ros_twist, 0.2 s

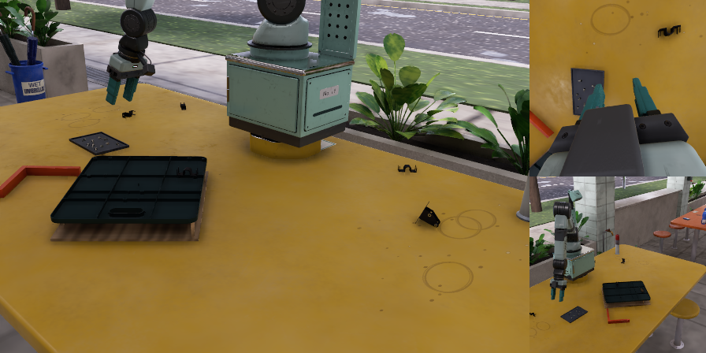R 241 -400 102, 12 -34 -93, -98 -19 -6, 53. Camera 1030 854 479, -69 -61 -39, -67 74 2

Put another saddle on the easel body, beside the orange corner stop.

twist: {linear: {x: -0.182, y: -0.159, z: -0.048}, angular: {x: -0.21, y: 0.09, z: -0.20}}
gripper: {position: 0.053}
